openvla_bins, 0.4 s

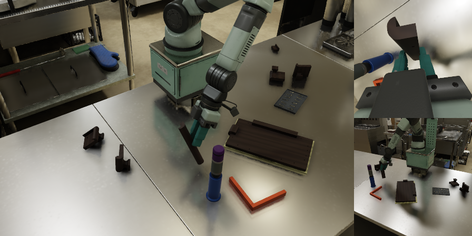R 59 71 1077, -34 87 36, -31 -47 83, 27. Camera 882, 0 -76 -65

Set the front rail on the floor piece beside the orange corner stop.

183 134 127 132 203 81 0
